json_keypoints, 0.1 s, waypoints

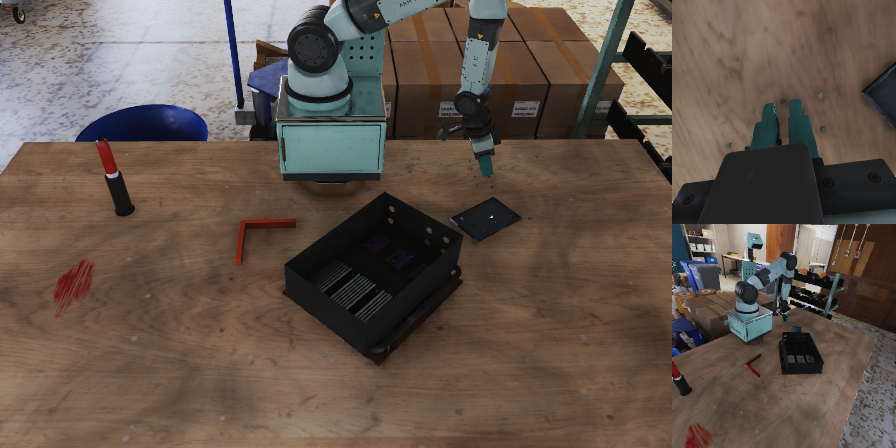R 19 408 33, 1 32 -95, 100 -3 0, 14. Camera 1176 1 897, -74 1 -67, 1 100 0
{"arm": {"points": [18.1, 369.6, 146.8, 2.1, 408.8, 33.2, 35.8, 407.8, 33.2]}}

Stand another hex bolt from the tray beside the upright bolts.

{"arm": {"points": [25.9, 373.8, 154.5, 5.6, 407.7, 39.6, 43.2, 409.0, 39.5]}}
